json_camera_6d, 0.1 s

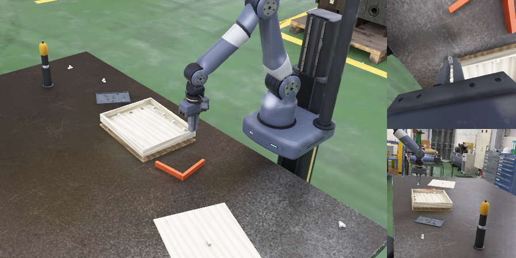R -2 -4 1805, -5 85 53, -76 31 -56, 9. Base. Camera 1062, 5 -84 -54
{"arm": {"position": [-0.002, -0.004, 1.805], "rotation": [0.643, 0.433, -0.632, -0.765, 0.312, -0.564], "gripper": 0.009}, "base": [0.000, 0.000, 0.000]}

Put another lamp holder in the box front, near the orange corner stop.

{"arm": {"position": [-0.037, -0.013, 1.834], "rotation": [0.636, 0.446, -0.630, -0.770, 0.305, -0.561], "gripper": 0.007}, "base": [0.000, 0.000, 0.000]}
